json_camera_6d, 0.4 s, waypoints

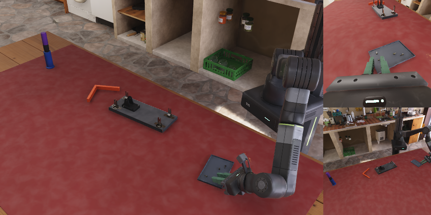R 203 254 1240, -57 6 82, 74 -39 54, 18. Base. Camera 971, 0 -81 -59
{"arm": {"position": [0.203, 0.254, 1.240], "rotation": [-0.354, -0.918, -0.179, 0.744, -0.392, 0.540], "gripper": 0.018}, "base": [0.000, 0.000, 0.000]}

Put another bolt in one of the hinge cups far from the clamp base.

{"arm": {"position": [0.203, 0.253, 1.239], "rotation": [-0.355, -0.918, -0.175, 0.744, -0.391, 0.542], "gripper": 0.013}, "base": [0.000, 0.001, 0.000]}
